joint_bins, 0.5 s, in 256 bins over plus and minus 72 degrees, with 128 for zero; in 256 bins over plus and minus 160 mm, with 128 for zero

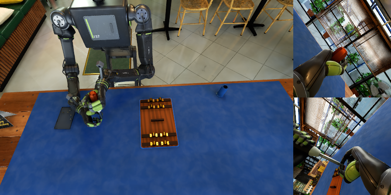R joints 15 12 -21 85 103 -30 8, 537 -6 125, 7 100 6, 100 -7 0, 0, tips 18 39 107, 20 51 108, 7 45 63, -10 42 57, -22 41 52. L joints 29 5 -45 106 -44 -49 147, 570 -42 305, 68 -72 14, -72 -69 -6, 0, tips 35 -64 102, 19 -37 68, 6 -36 68, -9 -32 64, -22 -30 62. Torso joints 391. Base. Camera 860 225 824, -53 0 -85, 4 100 -2

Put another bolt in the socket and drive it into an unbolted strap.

128 128 128 128 128 128 128 0 127 129 127 128 128 128 128 128 128 128 128 128 128 128 128 130 135 127 130 137 136 129 0 128 128 128 128 128 128 128 128 128 128 128 128 128 128 128 128 128 128 128
